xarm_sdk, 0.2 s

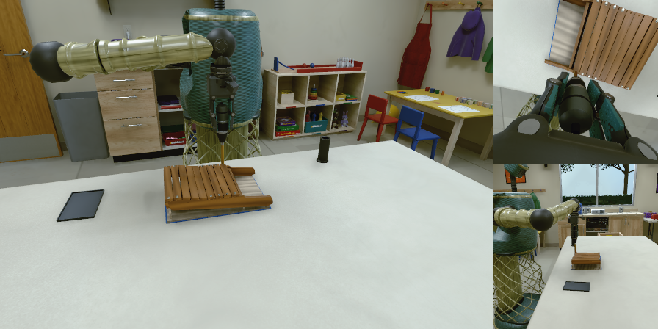R 549 1 211, 0 0 -100, 18 -98 0, 35. Base. Camera 1463 4 517, -89 8 -45, 8 100 2
arm.set_servo_cartesian([548.8, 0.9, 210.9, 179.9, -0.2, 10.5])
arm.set_gripper_position(268)
base.move(0.0, 0.0, 0.0)

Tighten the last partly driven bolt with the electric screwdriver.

arm.set_servo_cartesian([548.9, 0.8, 207.4, 179.8, -0.2, 10.5])
arm.set_gripper_position(192)
